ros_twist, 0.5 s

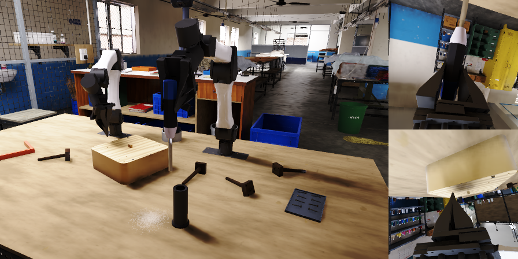R 328 -120 871, 36 63 -69, -87 50 0, 0. L 575 303 1074, 90 3 -43, -3 100 0, 33. Camera 1135 604 1220, -88 -37 -30, -39 92 2

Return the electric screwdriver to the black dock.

right_twist: {linear: {x: 0.000, y: 0.000, z: 0.000}, angular: {x: 0.00, y: 0.00, z: 0.00}}
right_gripper: {position: 0.000}
left_twist: {linear: {x: 0.023, y: 0.063, z: -0.046}, angular: {x: 0.01, y: 0.00, z: 0.09}}
left_gripper: {position: 0.023}
